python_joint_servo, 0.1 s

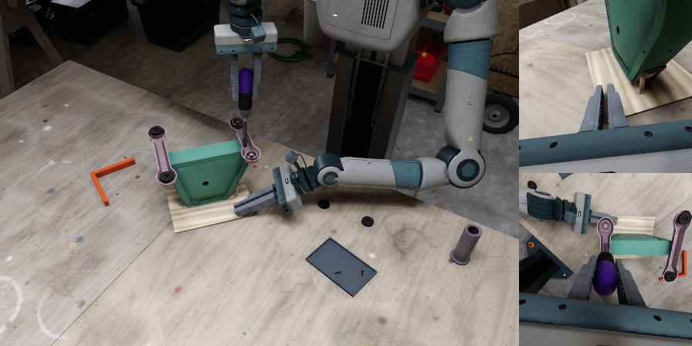R joints 99 31 -87 116 -81 95 -136, 509 -105 338, 1 -2 -100, 66 -75 2, 33. L joints 23 22 -57 101 -160 33 12, 583 -80 22, 56 -69 -46, -78 -63 -1, 8. Torso joints 755. Base. Camera 1266 411 976, -61 -38 -70, -53 84 0
right.servo_j([1.720, 0.544, -1.514, 2.024, -1.406, 1.653, -2.374])
right.gripper.move(0.033)
left.servo_j([0.395, 0.380, -1.003, 1.760, -2.797, 0.567, 0.204])
left.gripper.move(0.008)
torso.move(0.755)
base.move(0.000, 0.000, 0.000)

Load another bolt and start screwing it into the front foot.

right.servo_j([1.719, 0.551, -1.507, 2.009, -1.398, 1.651, -2.394])
right.gripper.move(0.023)
left.servo_j([0.406, 0.370, -1.027, 1.717, -2.782, 0.616, 0.202])
left.gripper.move(0.009)
torso.move(0.753)
